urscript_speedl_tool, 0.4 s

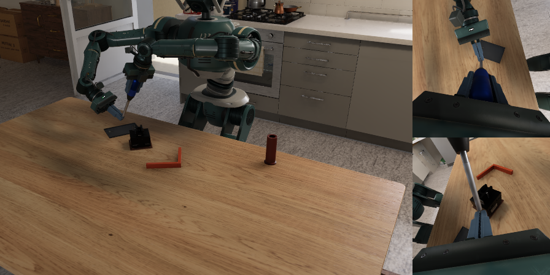R -367 687 1571, 76 55 -35, -46 8 -88, 2. L -297 548 1524, -39 88 27, 79 17 59, 35. Base. Camera 1551, 0 45 89, 100 0 0

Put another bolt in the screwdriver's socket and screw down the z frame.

speedl(in_tool([0.000, 0.000, 0.000, 0.00, 0.00, 0.00]), a=5) # right
rq_move(255) # right
speedl(in_tool([0.000, 0.000, -0.002, -0.01, -0.01, 1.24]), a=5) # left
rq_move(255) # left
set_base([0.000, 0.000, 0.000])
